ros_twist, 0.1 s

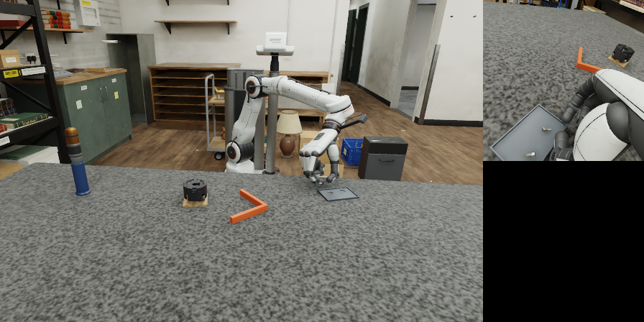R 570 355 25, 29 18 -94, 58 -82 2, 6, tips 24 47 155, 26 86 156, 9 62 106, -14 57 94, -30 56 84. Base. Camera 1559 175 487, -93 -10 -36, -11 99 1

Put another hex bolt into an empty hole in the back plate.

twist: {linear: {x: 0.018, y: 0.010, z: -0.017}, angular: {x: 0.00, y: 0.00, z: 0.00}}
gripper: {position: 0.005}
thumb: {thumb_x: 0.000, thumb_y: 0.000, thumb_z: 0.000}
index: {index_x: 0.000, index_y: 0.000, index_z: 0.000}
middle: {middle_x: 0.000, middle_y: 0.000, middle_z: 0.000}
ring: {ring_x: 0.000, ring_y: 0.000, ring_z: 0.000}
little: {little_x: 0.000, little_y: 0.000, little_z: 0.000}
cmd_vel: {linear: {x: 0.000, y: 0.000}, angular: {z: 0.00}}
